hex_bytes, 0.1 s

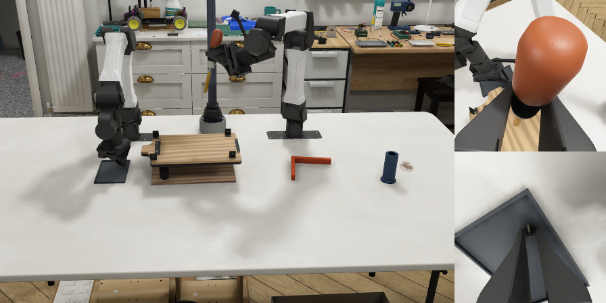R -339 818 1573, 0 100 0, 95 0 -31, 13. L -48 474 1644, -89 39 25, 40 38 83, 29. Camera 835, 0 44 90, 100 0 0

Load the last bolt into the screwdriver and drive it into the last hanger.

8047FF80A80480D800D45800800800800800800BF5
